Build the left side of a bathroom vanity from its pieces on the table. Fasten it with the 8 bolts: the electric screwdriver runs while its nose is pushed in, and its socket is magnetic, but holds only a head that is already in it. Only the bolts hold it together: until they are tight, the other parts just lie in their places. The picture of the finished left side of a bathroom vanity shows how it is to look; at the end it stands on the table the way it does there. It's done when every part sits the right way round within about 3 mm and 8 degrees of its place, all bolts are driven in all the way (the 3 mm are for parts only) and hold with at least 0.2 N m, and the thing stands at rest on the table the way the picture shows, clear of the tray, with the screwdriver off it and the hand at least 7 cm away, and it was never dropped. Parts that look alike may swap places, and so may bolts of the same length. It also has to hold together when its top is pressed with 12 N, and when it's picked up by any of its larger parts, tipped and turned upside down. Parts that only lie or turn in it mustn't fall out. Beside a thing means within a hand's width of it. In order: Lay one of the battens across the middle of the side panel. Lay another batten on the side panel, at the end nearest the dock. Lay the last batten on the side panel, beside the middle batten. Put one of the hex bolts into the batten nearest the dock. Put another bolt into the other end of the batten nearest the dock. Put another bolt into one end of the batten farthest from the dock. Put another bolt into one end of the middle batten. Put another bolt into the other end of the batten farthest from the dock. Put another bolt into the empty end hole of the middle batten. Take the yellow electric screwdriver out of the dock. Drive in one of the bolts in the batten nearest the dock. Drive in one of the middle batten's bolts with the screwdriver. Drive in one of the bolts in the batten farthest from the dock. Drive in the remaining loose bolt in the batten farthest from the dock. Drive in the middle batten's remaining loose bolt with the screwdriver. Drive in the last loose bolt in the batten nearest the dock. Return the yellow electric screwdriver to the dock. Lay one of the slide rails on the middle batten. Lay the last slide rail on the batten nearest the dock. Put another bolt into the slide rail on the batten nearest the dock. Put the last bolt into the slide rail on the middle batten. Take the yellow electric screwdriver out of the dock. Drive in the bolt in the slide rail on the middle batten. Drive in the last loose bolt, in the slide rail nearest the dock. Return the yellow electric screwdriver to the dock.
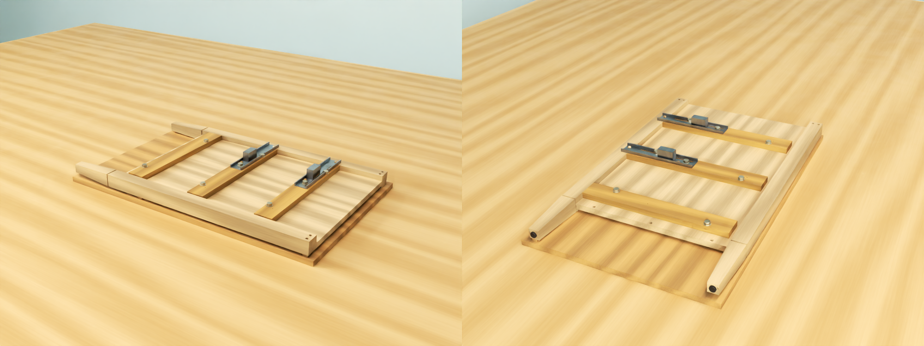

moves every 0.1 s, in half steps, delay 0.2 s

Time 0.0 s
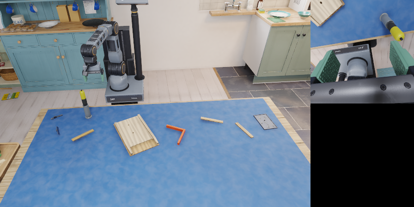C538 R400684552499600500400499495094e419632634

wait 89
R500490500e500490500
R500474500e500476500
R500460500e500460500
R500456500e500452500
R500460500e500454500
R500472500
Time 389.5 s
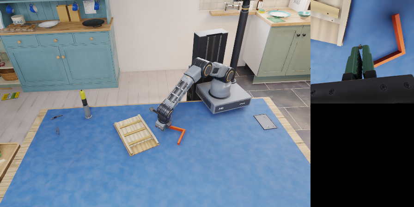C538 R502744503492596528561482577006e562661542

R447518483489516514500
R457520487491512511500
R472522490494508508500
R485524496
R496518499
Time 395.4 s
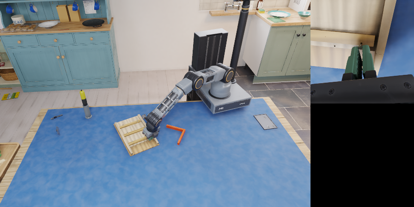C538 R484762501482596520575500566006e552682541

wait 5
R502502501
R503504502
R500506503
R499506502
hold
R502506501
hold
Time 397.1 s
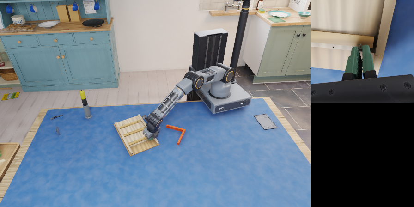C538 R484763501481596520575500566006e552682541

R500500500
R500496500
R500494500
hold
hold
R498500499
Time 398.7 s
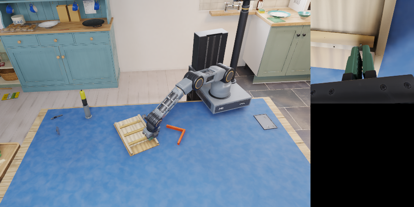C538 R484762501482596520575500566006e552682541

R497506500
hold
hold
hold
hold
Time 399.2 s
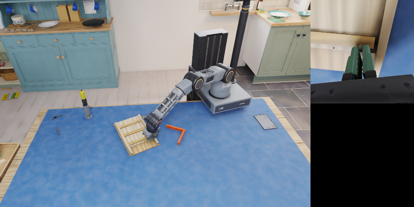C538 R483763501482596520575500566006e552683541

hold
R500500500500500500514
R500500500500500500505
hold
hold
hold
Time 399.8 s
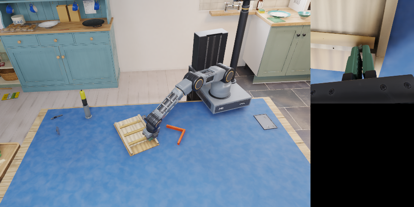C538 R483763501482596520575500566006e552683541

hold
hold
hold
hold
hold
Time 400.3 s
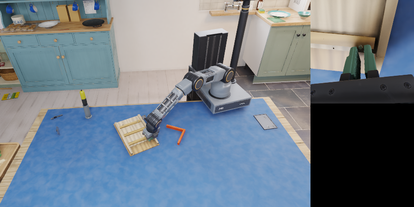C538 R483763501482596520575500566011e552683541

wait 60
R500498500
R501484498
R506468499
R522458505502496497500
R540454511505490491500
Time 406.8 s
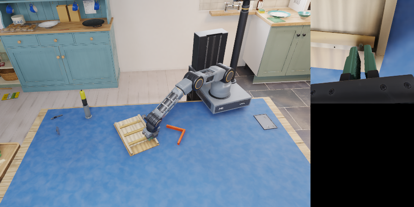C538 R483761501482596520575500566011e552682541

R566458519508486483500
R587462525510482477500
R597468528513480474500
R599472530514478473523
R602478529512476472500
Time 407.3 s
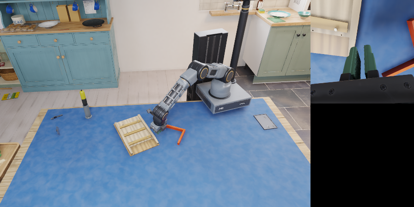C538 R499751505492597525566487574011e558666543

R604482529512476472500
R609484530512476472500
R609486530511476470500
R607488529511474470500
R606490527511474470500
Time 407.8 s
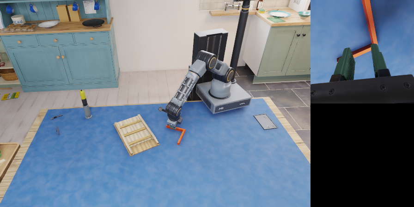C538 R527745513509593535543465583034e568651545

R607492526511474470500
R607494526511472470500
R604494526511470470500
R600492528512470472500
R599492527512470472500
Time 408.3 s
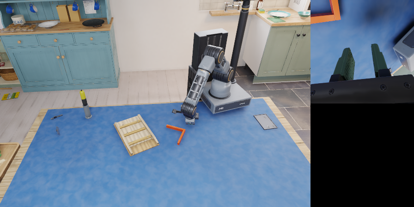C538 R555743520522585547510450586034e578643546

R601494524514468470500
R602498522514466470500
R601500524512466472500
R603500528514464473500
R603500531514462473500
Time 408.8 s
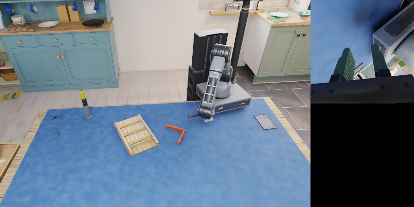C538 R578742525526574562476443578034e589640543

R604500526514460473500
R602500522515458474500
R599500523516456477500
R595500524516456477500
R596504527513454477500
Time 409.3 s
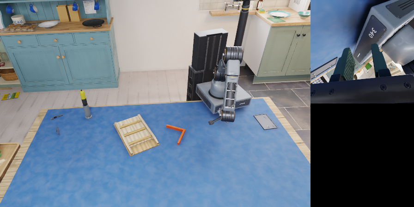C538 R608742533514558580434445552034e603641538

R595510524513454477500
R595514524512454479500
R595514524511454480500
R594510526509454479500
R594508526510456477500
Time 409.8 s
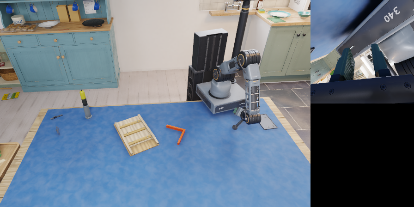C538 R633743539488548587411456512034e624645535

R593510525510458477500
R593514525509460479500
R595516524507462478500
R597516523509466476500
R594518523509470476500
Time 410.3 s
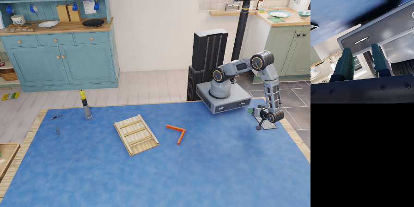C538 R657746545463546581407474473034e646651539

R588522524509472479500
R577526522508476481500
R564530520507482485500
R547530514506488489500
R535530510506492492500
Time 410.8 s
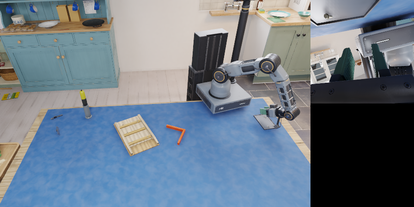C538 R680752551452548573415494448034e663659546

R521528506
R509524502501498498500
R503514500
hold
R500502500
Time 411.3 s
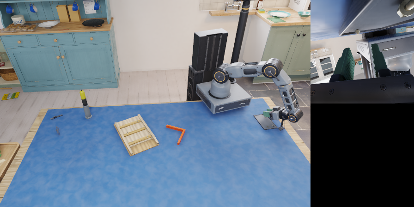C538 R686758553450547572418499443034e669668547

hold
R500500500
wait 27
R500500500500500500481
R500506500
R501514498500496500500
R501518498
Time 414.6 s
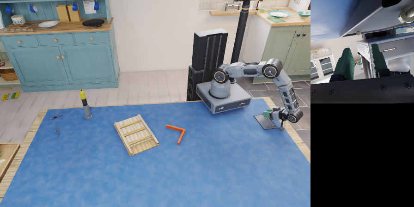C538 R686759553450547572418499443034e669668547

R500518500500496500500
R500514500
R500510500
R500506500
R500506500
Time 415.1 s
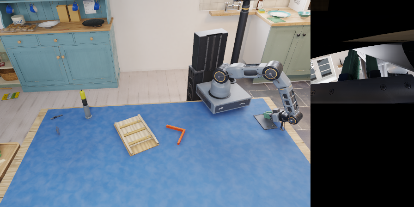C538 R686763552448547571419499441015e671672547

R501506498
R501506498
R498504499
hold
hold
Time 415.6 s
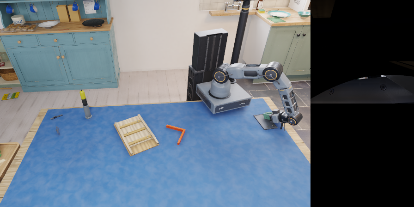C538 R686764552448547571419499441015e671673546

hold
hold
hold
R500500500
R500500500500500500485
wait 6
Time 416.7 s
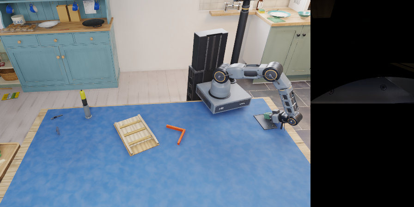C538 R686764552448547571419500441007e671673546

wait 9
R498496499
R498482499
R496468499497500500500
R480456497496504502500
R459452493495510506500
R436452488494516513500
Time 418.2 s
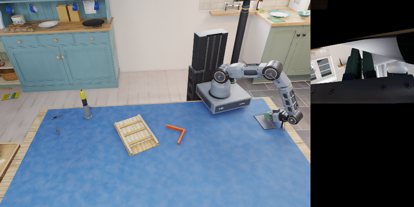C538 R686761552448548571419499441006e670670547

R420456482492522519500
R408466481493526522500
R401474483493530522500
R400480485493532522500
R400482485493536522500
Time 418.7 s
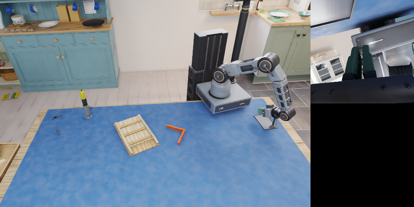C538 R671750549453547575413488453006e658656544

R400482485493538522500
R398482483493542522500
R400484482494544521500
R404488480492546519500
R405490481492548519500
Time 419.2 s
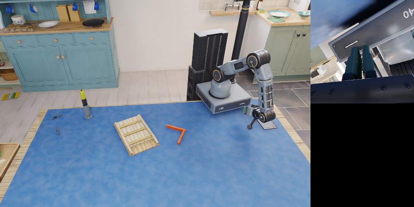C538 R642744545473544586407466489006e637647537

R405492481489550520500
R402494482488550519500
R402492482487550520500
R401492483487550523500
R400492482486548524500
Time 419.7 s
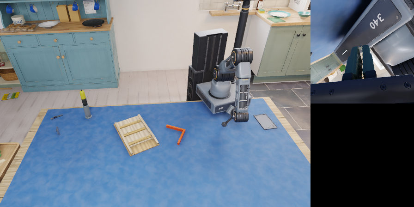C538 R617742541505549587419452532006e613642536

R400494482484546523500
R398496483485544526500
R395498481486542527500
R392500478485540529500
R392502478486538530500
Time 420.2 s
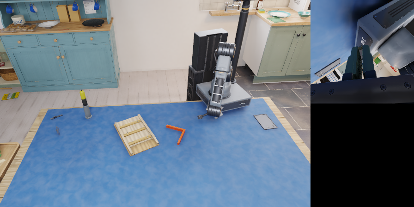C538 R591740538529564571453445569006e593637545

R391502480486536530500
R392502478489534530500
R392502476489532530500
R393504474491530531500
R396504474491528531500
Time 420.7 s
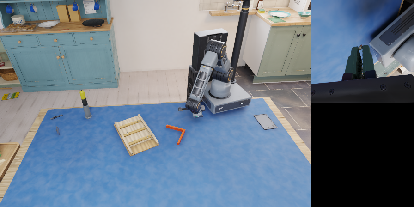C538 R563740533532579552494447584006e581638551

R395504478491526531500
R392506481491526531500
R391512480491526531500
R389516479491524531500
R391514480491524531500
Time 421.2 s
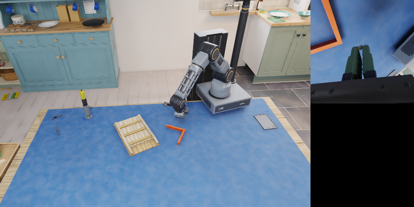C538 R538740528522589540526455586006e572642553

R391510483490524528500
R390512484490522528500
R388516483491520531500
R391518480490520528500
R396516479490518525500
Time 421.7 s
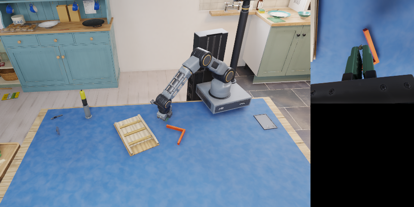C538 R507744523504596528557474578006e561651552

R408518484491516524500
R423518488493514522500
R439520490494512518500
R455522490496508512500
R472524493497504508500
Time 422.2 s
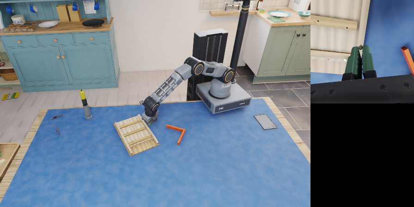C538 R482748520487597522572494569006e552665551

R487522497
hold
R498504499
R500500500
hold
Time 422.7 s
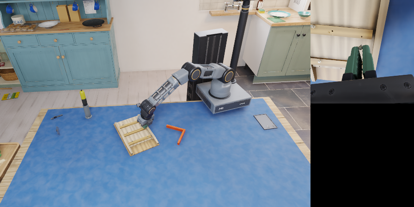C538 R475753519482596520575500566006e549672550

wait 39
R500504500
R498518503
R496530505
R493536505
R493532505
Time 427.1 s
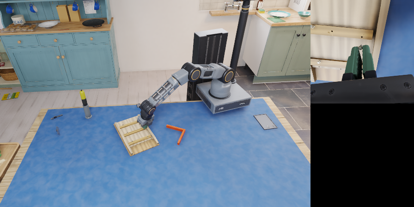C538 R475755519482596520575500566006e549673550

R496524505
R500516503
hold
hold
hold
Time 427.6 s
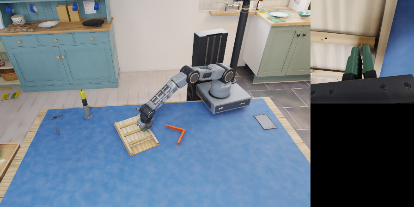C538 R474762520482596520575500566006e547677550

R500500500
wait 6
R500498500
hold
R500502500
R500504500
R500504500
hold
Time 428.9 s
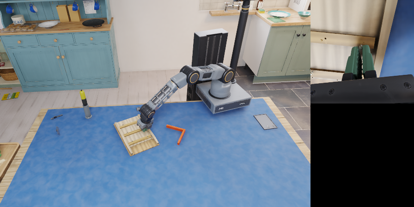C538 R474762520482596520575500566006e547678550

R500502500
hold
R500502500
hold
R500500500500500500515
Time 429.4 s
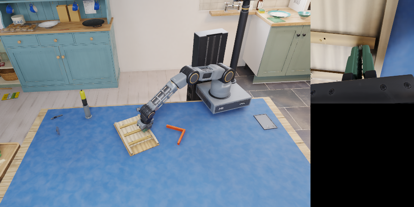C538 R474763520482596520575500566006e547678550

R500500500500500500505
hold
hold
hold
hold
hold
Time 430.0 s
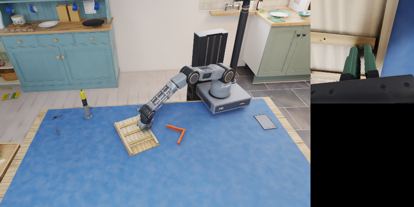C538 R474763520482596520575500566011e547678550

hold
hold
hold
hold
hold
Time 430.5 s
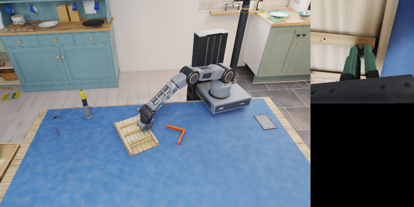C538 R474763520482596520575500566011e547678550

hold
hold
hold
hold
hold
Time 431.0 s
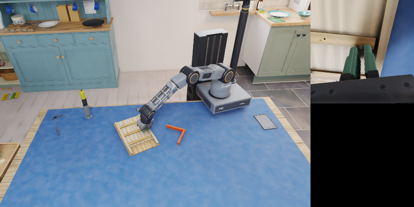C538 R474763520482596520575500566011e547678550

hold
hold
hold
hold
hold
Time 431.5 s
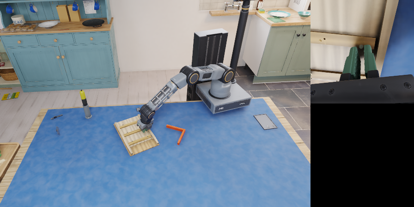C538 R474763520482596520575500566011e547678550

hold
hold
hold
hold
hold
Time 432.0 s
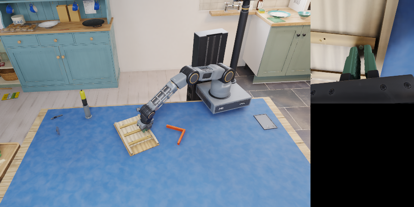C538 R474763520482596520575500566011e547678550

hold
hold
hold
hold
hold
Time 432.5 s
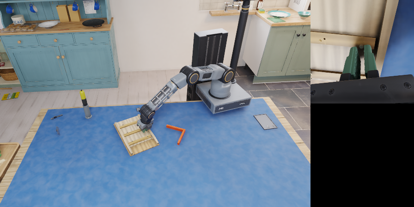C538 R474763520482596520575500566011e547678550

hold
hold
hold
hold
hold
